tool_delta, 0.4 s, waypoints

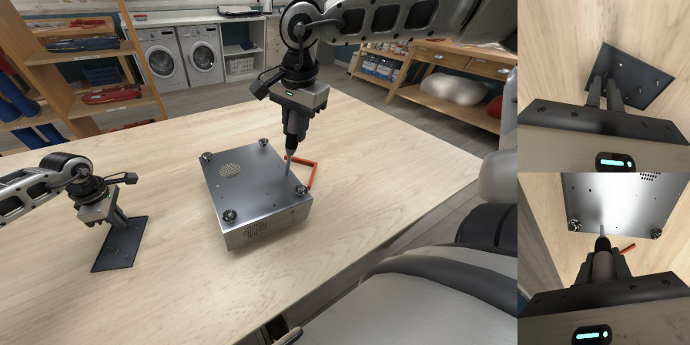R 84 244 377, 9 99 10, -69 -1 72, 31. L -391 471 273, 0 100 0, 32 0 -95, 12. Base. Head -27 45. Camera 499, 0 71 71, 100 0 0

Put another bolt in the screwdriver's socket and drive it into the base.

R496500500501501500470 L500500499 B500500500
